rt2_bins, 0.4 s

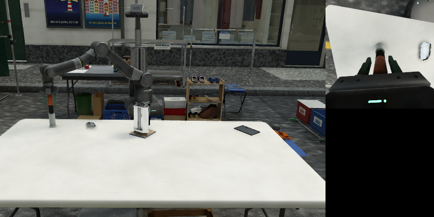R 256 -674 924, 0 0 -100, 0 100 0, 50. Base. Camera 2268 -432 1518, -92 25 -31, 25 97 2

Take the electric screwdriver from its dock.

0 128 128 128 128 128 128 231 128 128 128
